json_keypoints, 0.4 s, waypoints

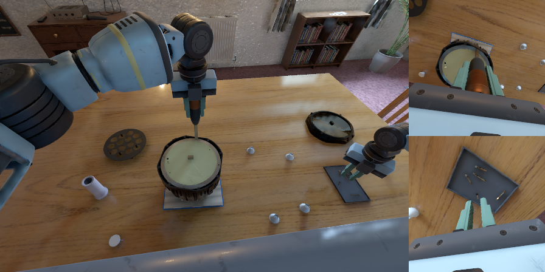R 387 -562 64, 0 0 -100, -75 -66 0, 16. L 541 -30 284, 2 0 -100, 1 -100 0, 30. Base. Camera 148 -9 626, 65 -8 -75, -12 -99 0
{"right": {"points": [387.2, -561.7, 184.4, 400.3, -549.7, 64.4, 373.1, -573.7, 64.5]}, "left": {"points": [539.1, -29.8, 403.8, 541.1, -54.9, 283.8, 540.9, -4.6, 283.8]}, "base": [0.0, 0.0, 0.000]}

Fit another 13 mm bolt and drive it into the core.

{"right": {"points": [387.9, -561.8, 184.4, 400.9, -549.8, 64.3, 373.8, -573.7, 64.4]}, "left": {"points": [539.8, -29.2, 397.3, 541.3, -39.0, 277.3, 541.3, -19.0, 277.3]}}
